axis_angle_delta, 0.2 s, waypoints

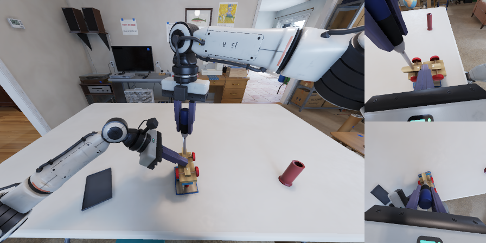R 502 -9 245, 0 0 -100, -35 -94 0, 30. L 461 -6 120, 11 -74 -66, -99 -15 0, 0. Base. Camera 158 0 495, 84 0 -54, 0 -100 0

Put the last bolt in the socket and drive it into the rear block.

right position: 0.1 0.0 -0.7; rotation: 0.44 0.65 0.62 0.7; gripper: 0.0
left position: 0.0 0.0 -0.1; rotation: 0.62 0.76 -0.20 0.1
base: 0.0 0.0 0.0
